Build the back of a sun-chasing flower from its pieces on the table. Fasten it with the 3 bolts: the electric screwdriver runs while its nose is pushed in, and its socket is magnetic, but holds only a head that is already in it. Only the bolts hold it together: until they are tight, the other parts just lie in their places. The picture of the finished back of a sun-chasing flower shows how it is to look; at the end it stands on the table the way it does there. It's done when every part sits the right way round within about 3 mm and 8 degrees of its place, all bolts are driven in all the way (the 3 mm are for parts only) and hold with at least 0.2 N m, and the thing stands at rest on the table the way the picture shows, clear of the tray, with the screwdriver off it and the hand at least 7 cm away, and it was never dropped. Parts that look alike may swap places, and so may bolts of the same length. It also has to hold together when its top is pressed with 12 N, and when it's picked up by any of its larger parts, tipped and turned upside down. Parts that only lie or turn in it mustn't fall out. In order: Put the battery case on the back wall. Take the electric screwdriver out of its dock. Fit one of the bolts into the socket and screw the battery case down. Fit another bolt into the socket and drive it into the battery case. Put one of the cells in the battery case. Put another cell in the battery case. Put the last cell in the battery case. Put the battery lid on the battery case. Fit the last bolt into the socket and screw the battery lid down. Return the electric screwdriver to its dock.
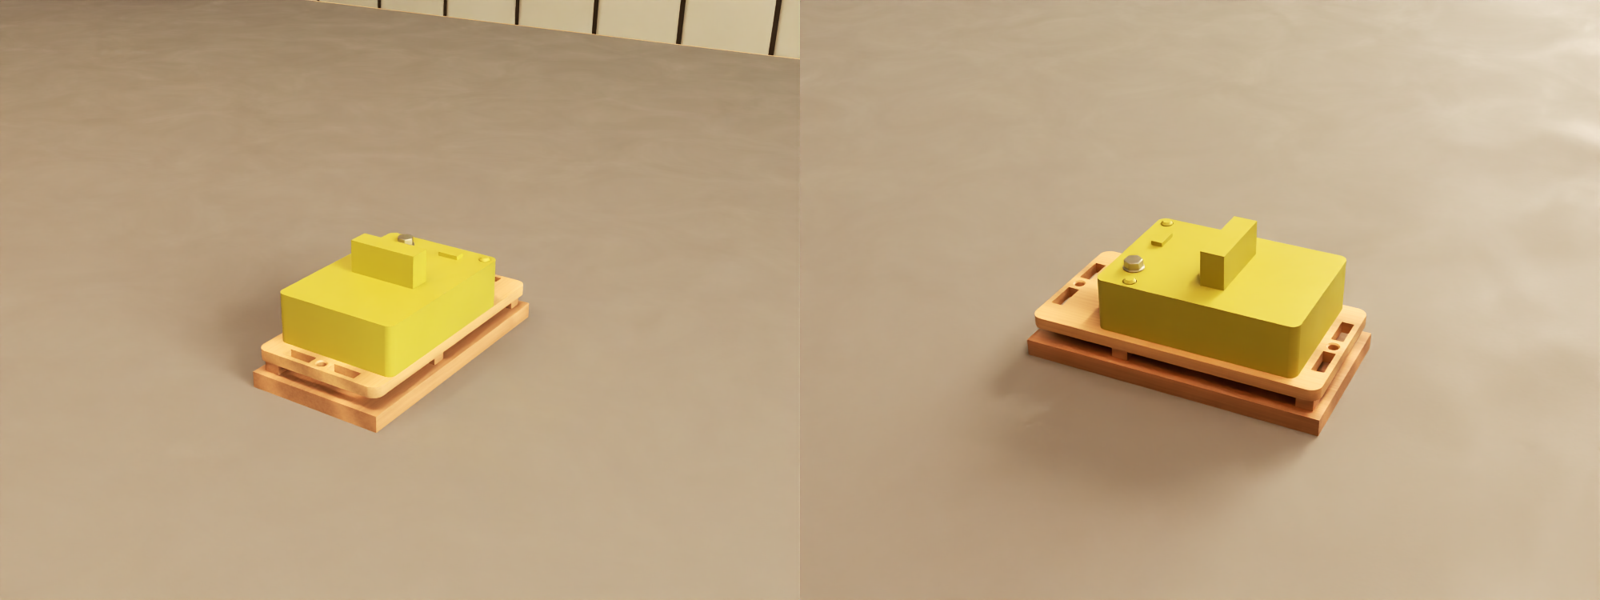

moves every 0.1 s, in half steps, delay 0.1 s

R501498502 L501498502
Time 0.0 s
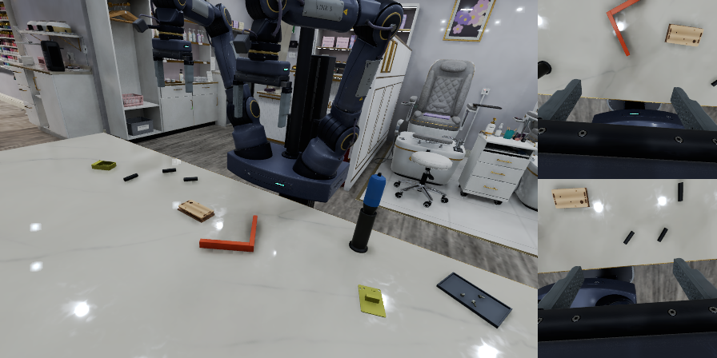C525 R428526452500600500414500551110e446472529 L494533401500600500414500551110e563473439

hold
hold
R503500501 L503500501
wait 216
R501498502500500500482
R487510507500498500500
R466526512500494500500
R443542520500490500500
R426552524500488500500
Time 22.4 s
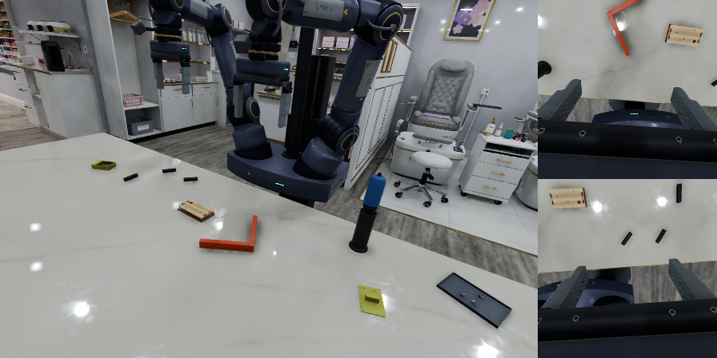C525 R426529453500600500413500550092e446472529 L494533401500600500414500551110e563473439

R420556526500488500500
R416562527498486501500
R414564528498486501500
R416562527501486502500
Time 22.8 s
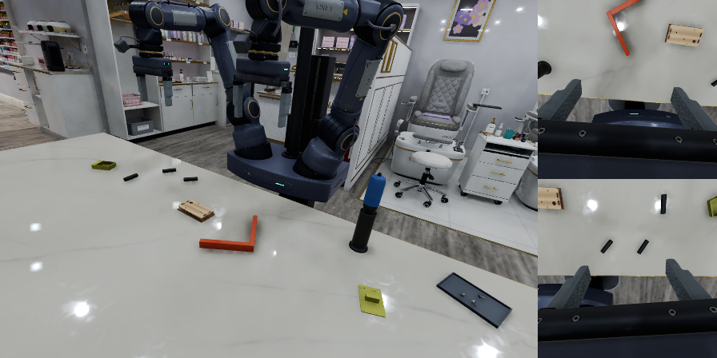C525 R409541458500600500409500541092e444473528 L494533401500600500414500551110e563473439

R414560528501486502500
R419558529500486500500
R419558529498488501500
R417560529499488503500
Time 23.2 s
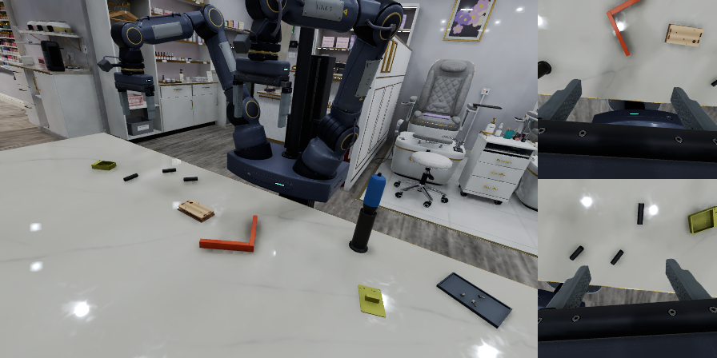C525 R392553464501600500405501532092e438475523 L494533401500600500414500551110e563473439

R416560527501486502500
R418560525500486500500
R416562525500486500500
R416562527499486503500
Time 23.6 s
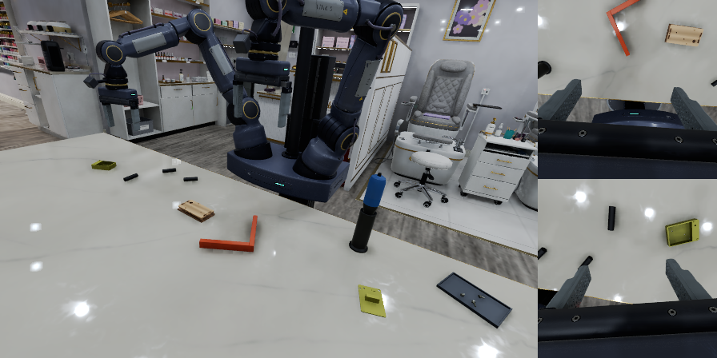C525 R375566469501600500403501523092e429480518 L494533401500600500414500551110e563473439

R420560526499486503500
R420560526498488501500
R426564524500488500500
R436566523501490502500
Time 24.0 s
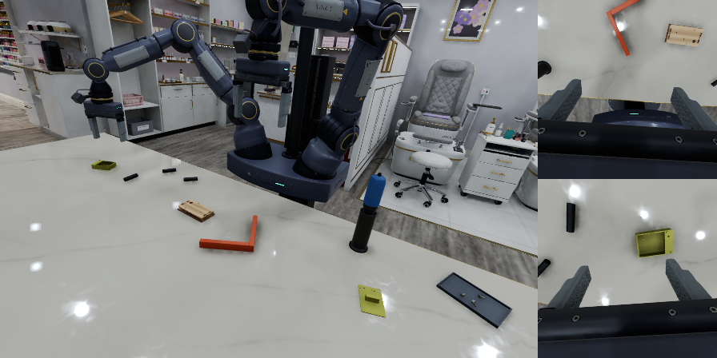C525 R357579474501600500401501513092e417490513 L494533401500600500414500551110e563473439

R460560514501494502500
R483550506
R497530499
hold
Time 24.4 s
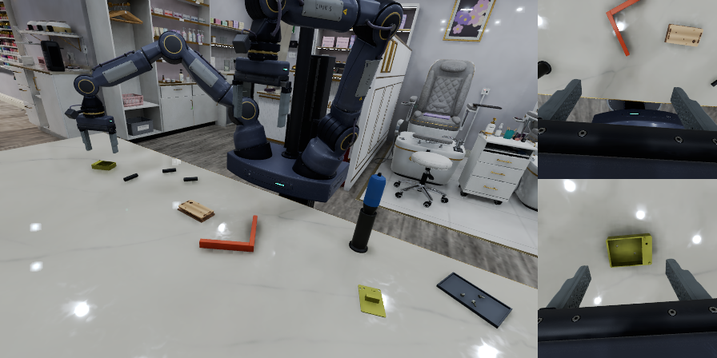C525 R348592477501600500400501508092e409499511 L494533401500600500414500551110e563473439

hold
hold
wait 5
R503498501
hold
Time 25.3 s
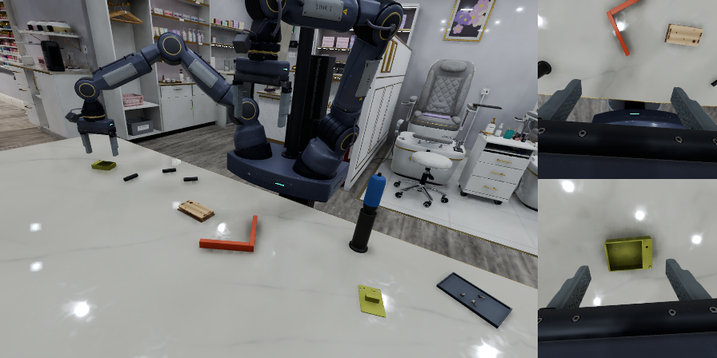C525 R348594477501600500400501508092e409499511 L494533401500600500414500551110e563473439

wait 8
R503500501
R502512499
R500526500
R499542498
R498550501499500503500
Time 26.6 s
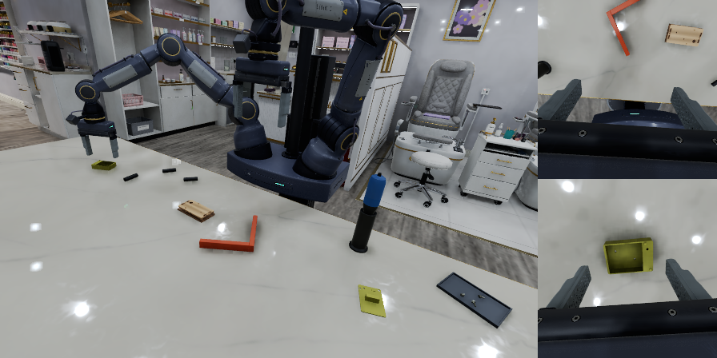C525 R348596477501600500400501508092e408501510 L494533401500600500414500551110e563473439

R498544501
R501532502
R503514501
hold
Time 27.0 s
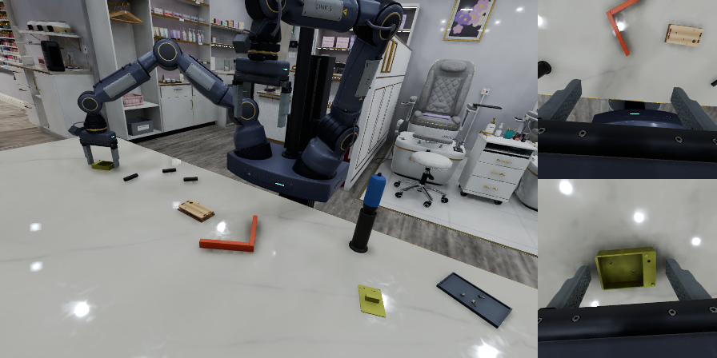C525 R347605477500600500400500508092e405505509 L494533401500600500414500551110e563473439

R503498501
R502498499500500500494
hold
hold
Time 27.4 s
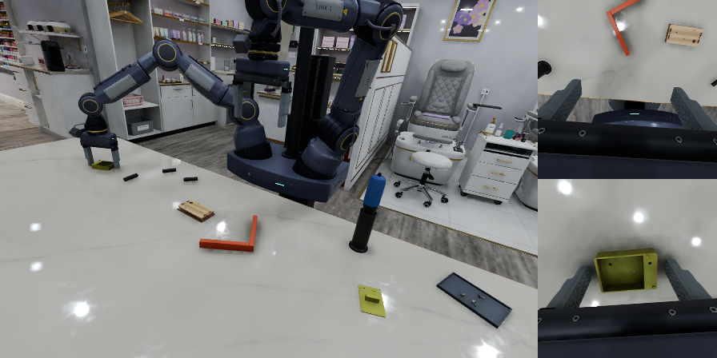C525 R347606477500600500400500508092e405505509 L494533401500600500414500551110e563473439

hold
R503496501500500500504
R503498501500500500504
R503498501500500500504
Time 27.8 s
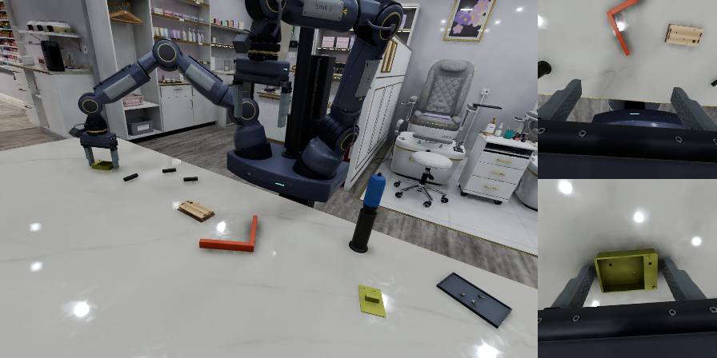C525 R347606477500600500400500508080e405505509 L494533401500600500414500551110e563473439

R503498501500500500504
R503496501500500500504
R503496501500500500504
R502498499500500500504
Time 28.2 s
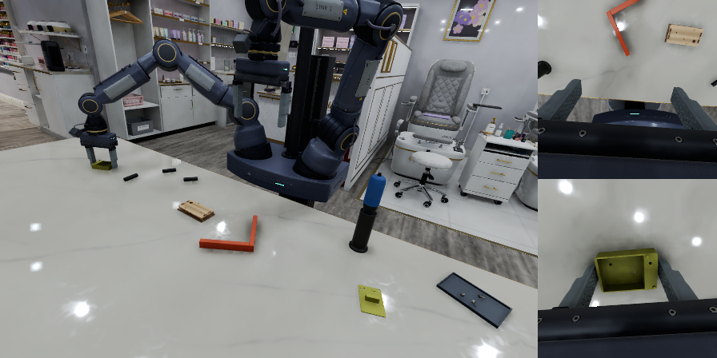C525 R347606477500600500400500508068e405505509 L494533401500600500414500551110e563473439

R502498499500500500504
hold
hold
hold
hold
R503498501500500500504
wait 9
R503484501
R502462499
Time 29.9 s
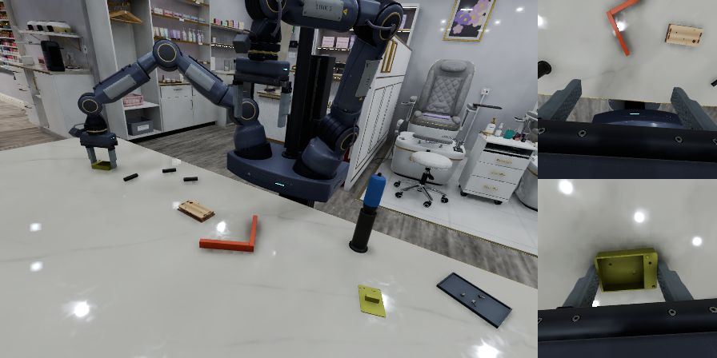C525 R347606477500600500400500508067e405505509 L494533401500600500414500551110e563473439

R508434493
R521414486501502502500
R543416470501506502500
R564436454500508500500
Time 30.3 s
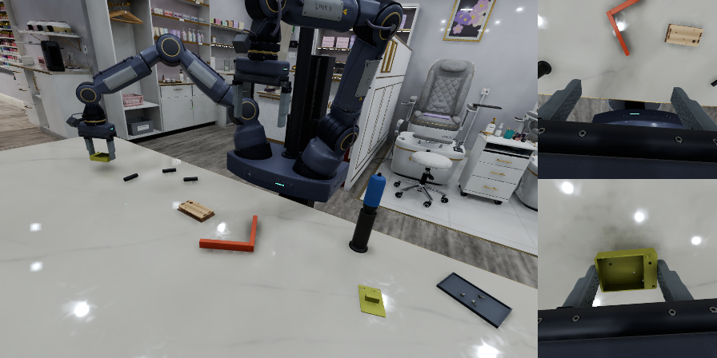C525 R349595475500600500400500509067e409499510 L494533401500600500414500551110e563473439

R583462441499510498500
R590484437499512498500
R593496433500514500500
R593498433500514500500
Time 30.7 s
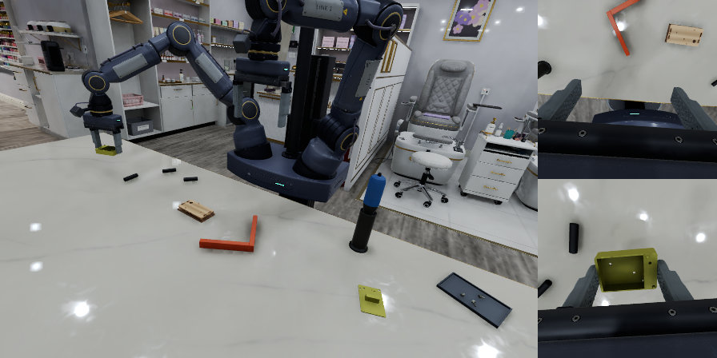C525 R364586464500600500401500516067e418490508 L494533401500600500414500551110e563473439

R593498433500512500500
R593500433499512498500
R591502434499512498500
R594502431500512500500
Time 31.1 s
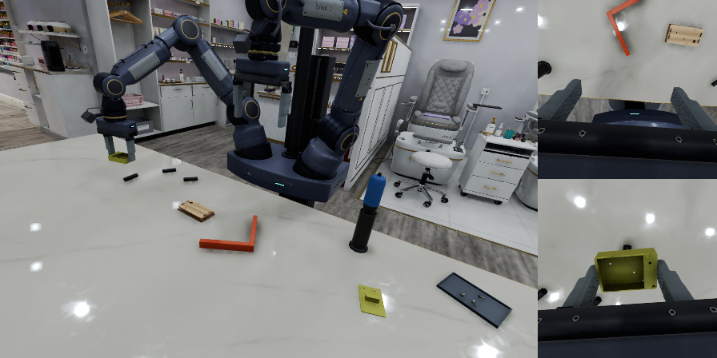C525 R382586451500600500403500525067e424486503 L494533401500600500414500551110e563473439

R593500433500512500500
R594500431500514500500e519498464
R593500433499514498500
R591498434499512498500
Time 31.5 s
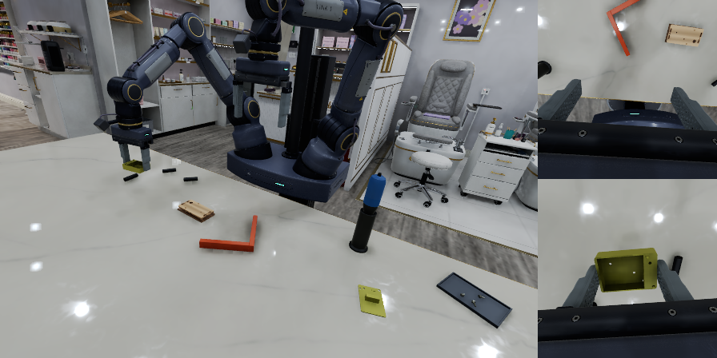C525 R401587436500600500406500534067e428485496 L494533401500600500414500551110e563473439

R593496433498512501500
R591496434498512501500
R591498434500512500500
R590500437500514500500
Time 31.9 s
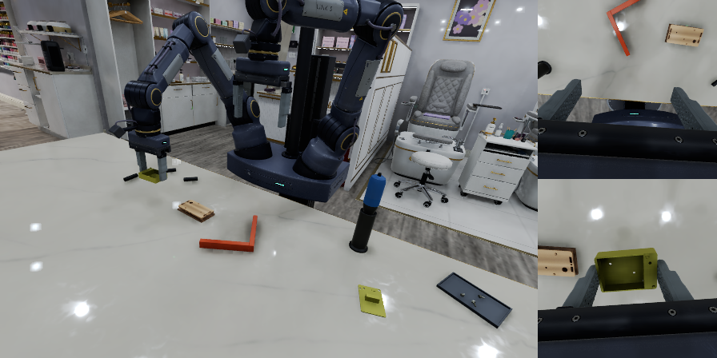C525 R420586423500600500409500542067e434485487 L494533401500600500414500551110e563473439

R592502436500514500500
R593500433499512498500
R583512441499510498500
R571526450498510501500
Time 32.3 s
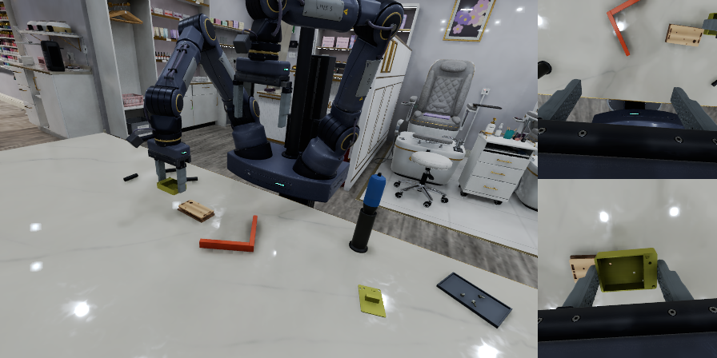C525 R438587409500600500414500551067e442487476 L494533400500600500414500551110e563473439

R543538470498506501500
R518540490
R503530501
hold
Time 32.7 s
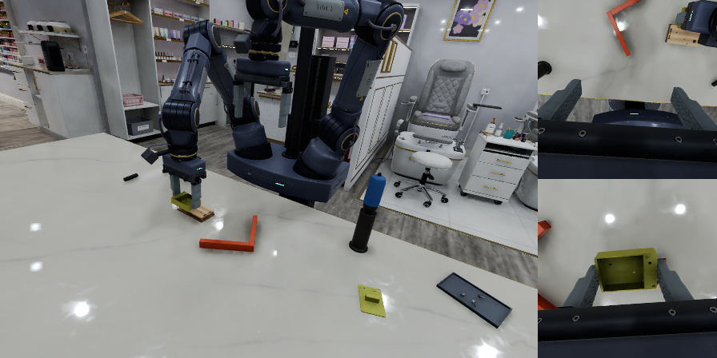C525 R448594402500600500416500554067e447492467 L494533400500600500414500551110e563473439

R501500502500500500500
hold
hold
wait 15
R506500511
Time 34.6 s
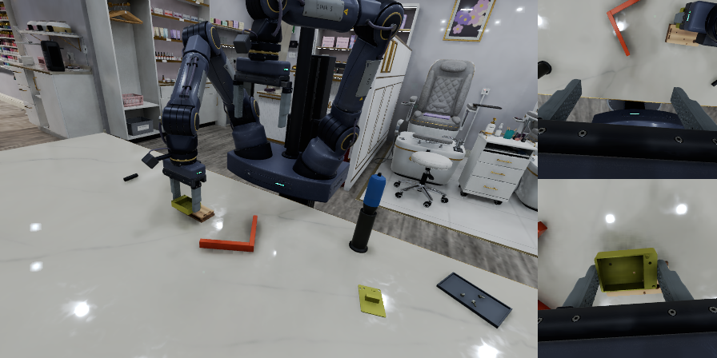C525 R448595402500600500416500554067e447492467 L494533400500600500414500551110e563473439

R512504523
R520508538
R525510546
R523514541500502500500
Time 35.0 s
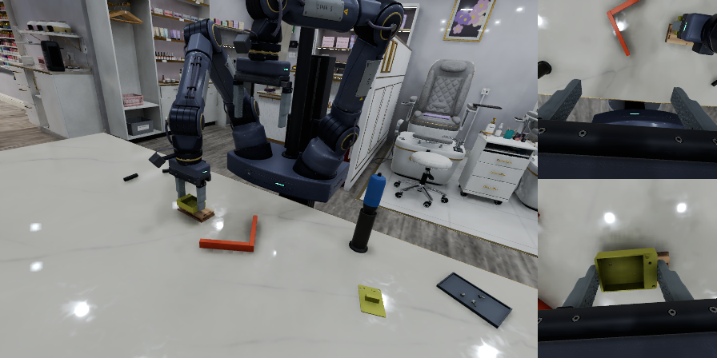C525 R451597407500600500416500554067e447491469 L494533400500600500414500551110e563473439

R515518524
R506516511
hold
hold
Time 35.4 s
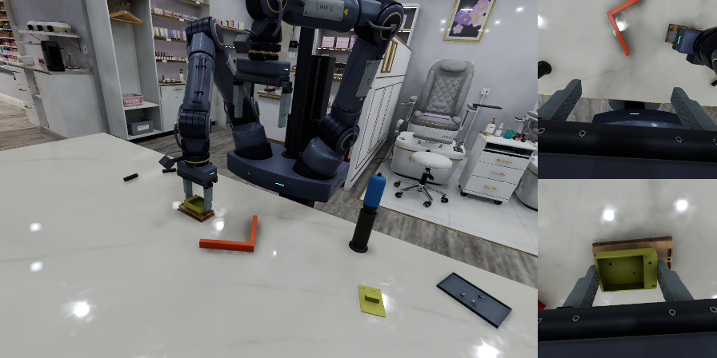C525 R454600411500600500416500555067e448489470 L494533400500600500414500551110e563473439

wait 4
R501500502
R500502500
R500504500
R500504500
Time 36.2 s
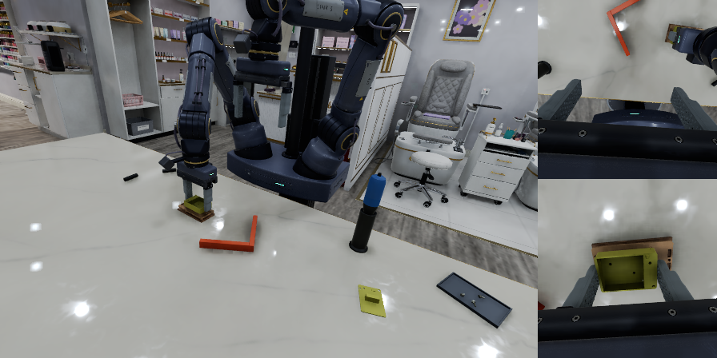C525 R454601411500600500417500555067e448489470 L494533400500600500414500551110e563473439

R501506502
R501506502
R501506502
R501506502
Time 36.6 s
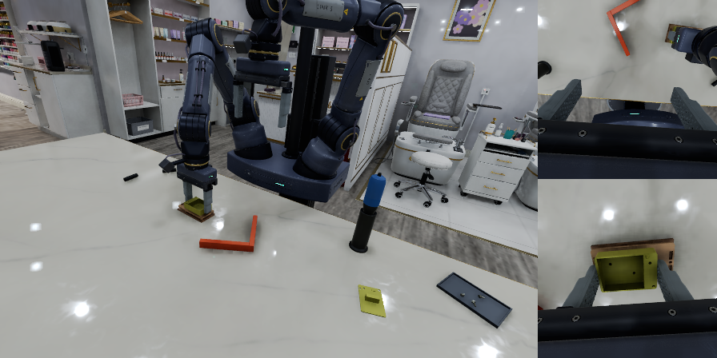C525 R454602411500600500417500555067e448490469 L494533400500600500414500551110e563473439

R501506502
R501506502
R501508502
R501498502
hold
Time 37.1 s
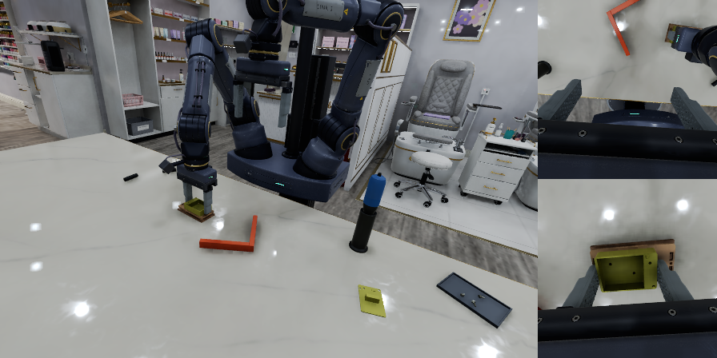C525 R454602411500600500416500555067e448490468 L494533401500600500414500551110e563472439

hold
hold
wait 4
R501500502498500501514
hold
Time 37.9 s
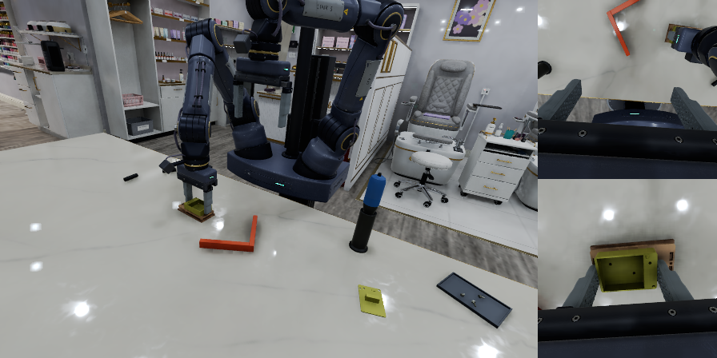C525 R454602411500600500417500555067e448490468 L494533400500600500414500551110e563473439

hold
hold
hold
R501498502
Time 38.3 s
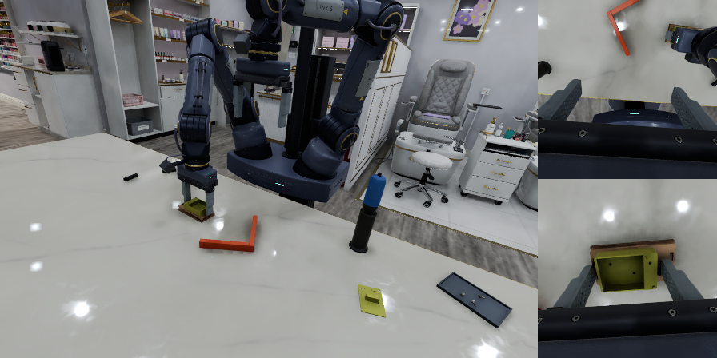C525 R454603411500600499417500555081e448490469 L494533400500600500414500551110e563473439

R501492502
R501482502
R501470502500500500529
R501460502
R501456502
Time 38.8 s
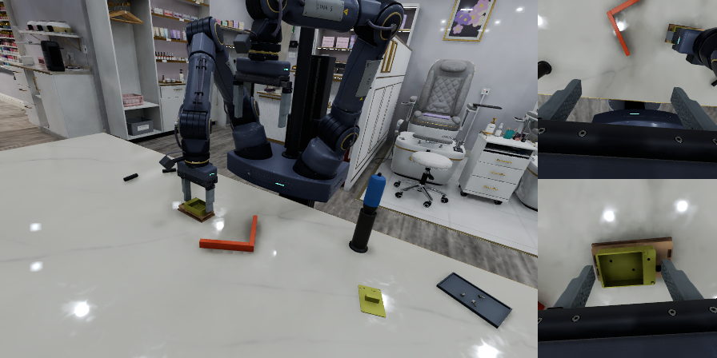C525 R454600411500600499417500555081e448489470 L494533400500600500414500551110e563473439

R501462502
R501476502
R501488502
hold
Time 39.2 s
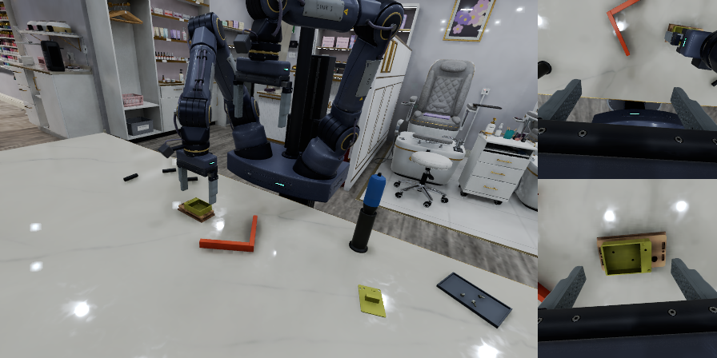C525 R454592411500600499417500555110e449486474 L494533401500600500414500551110e563473439

hold
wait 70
R500486500
R500468500
R500454500
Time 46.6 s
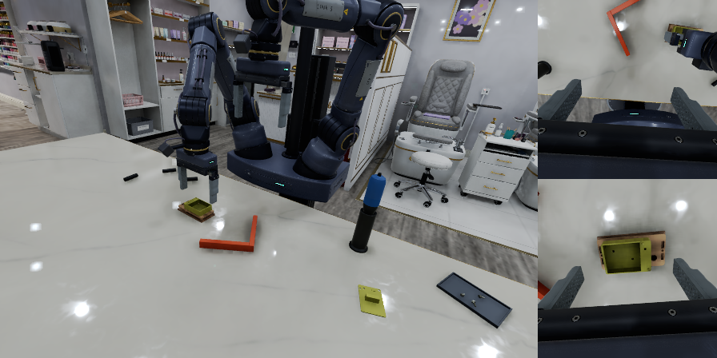C525 R454591411500600499417500555110e449485474 L494533400500600500414500551110e563473439

R500450500
R501462502
hold
R501496502
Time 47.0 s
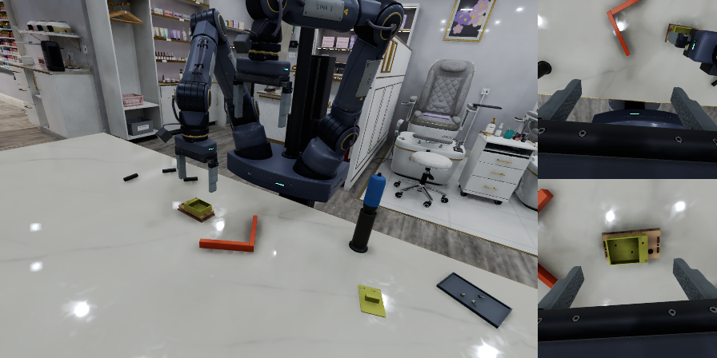C525 R454582411500600499417500555110e449483478 L494533401500600500414500551110e563473439

hold
hold
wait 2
B499505500
B495516500
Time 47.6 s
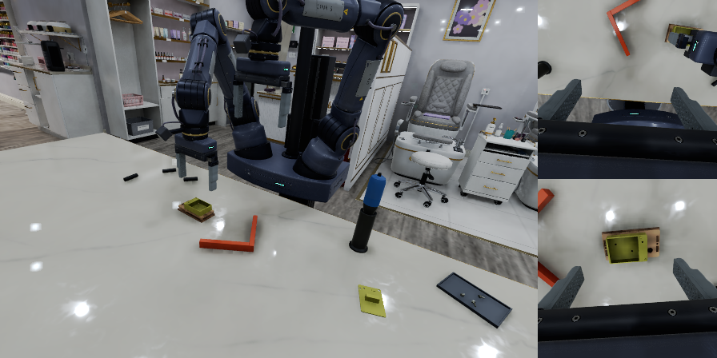C525 R454582411500600499417500555110e449483479 L494533400500600500414500551110e563473439

B490531500
B485545500
B483553500
B482555500
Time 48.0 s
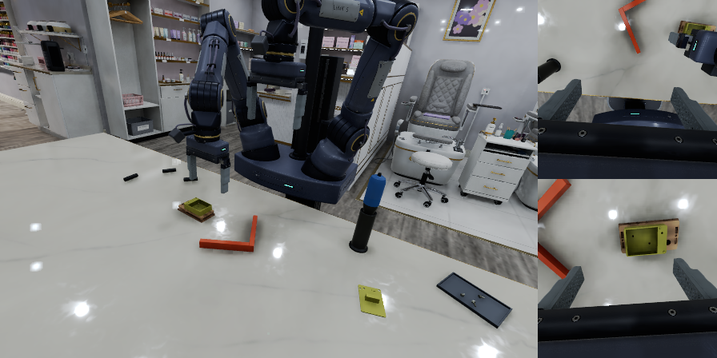C525 R465582408500600499417501555110e461483476 L505533398500600500414500551110e574472436

B484551500
B487543500
B491529500
B495514500
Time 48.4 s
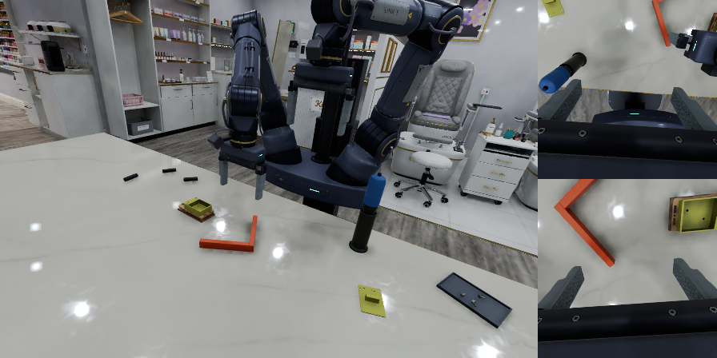C525 R487582403499600499417500555110e482483471 L528533393499600500414499551110e595473431

R497498503500500500500
R497498503
hold
hold
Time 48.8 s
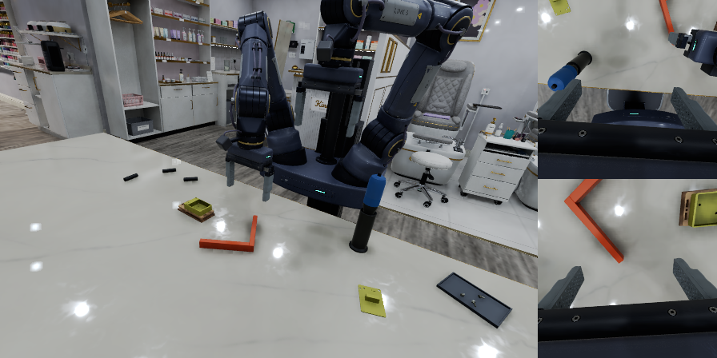C525 R489582403500600499417500555110e485483470 L530533392500600500414500551110e598473431

hold
hold
hold
hold
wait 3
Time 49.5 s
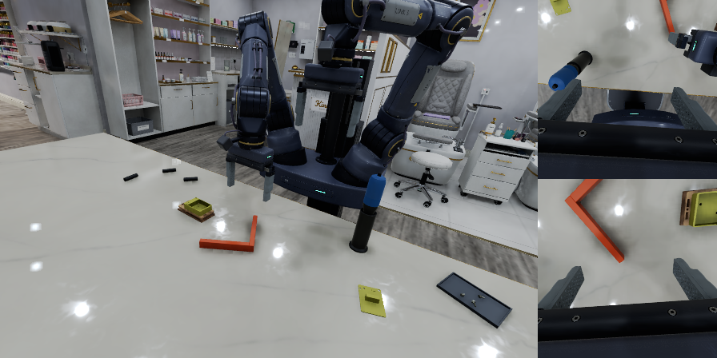C525 R490582403499600499417500555110e485483470 L530533392500600500414500551110e599473431

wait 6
R501498502500500500494
R515492505500498500500 L515502495
R536484513500494500500 L535506486
R562472521500488500494 L563510474
R582464528500484500500 L583514465
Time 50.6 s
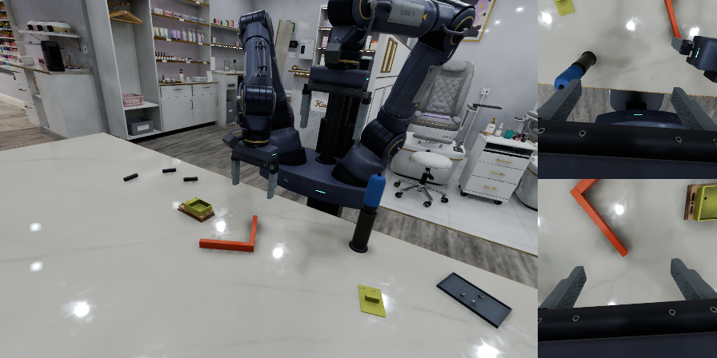C525 R494580404500600499415500553099e486482471 L535534390500600500414500551110e601472431

R594458533500482500494 L593516457
R601456534500480500500 L596518454
R601456534500480500494 L597520455
R597460534500480500500 L591518457
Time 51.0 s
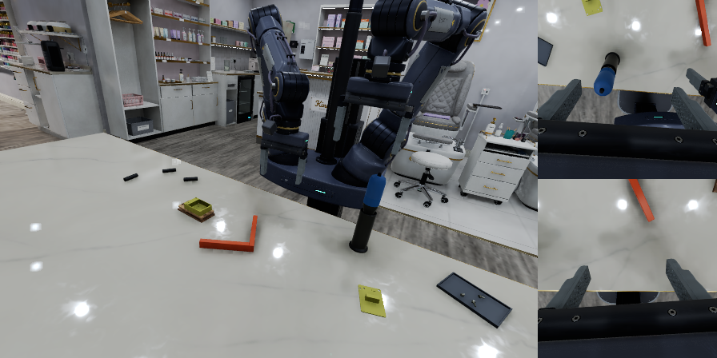C525 R514572410499600499409500541087e492477476 L553538381499600500414499551110e609472434

R598458531500480500497 L590518456
R598458531500480500500 L590518456
R598458531502482499500 L593518457
R599458533502482499500 L594518459
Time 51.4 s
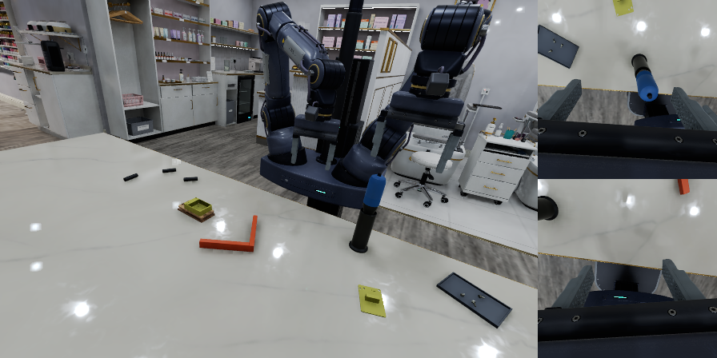C525 R534563416499600499404499528084e499474480 L572542371499600500414499551110e614472436

R598458531500480500500 L594518459
R595458530499480498500 L592516459
R589452519499474498500 L594516459
R579446502500464500500 L592516459
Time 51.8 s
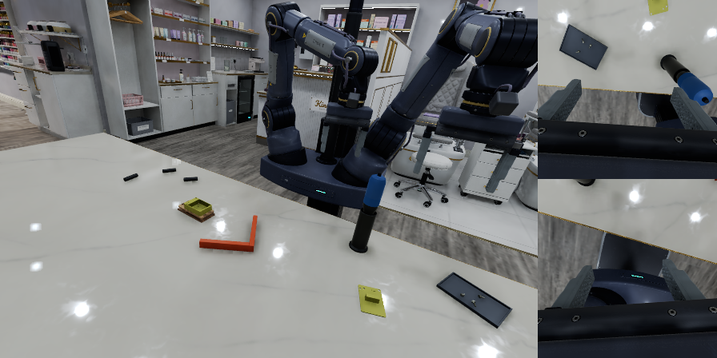C525 R554555422499600499401500514084e506473481 L592546362499600500414499551110e616473436

R539452472500460500500 L584514462
R480468443500464500500 L570512469
R431486429502472499500 L540506482
R412494425500476500500
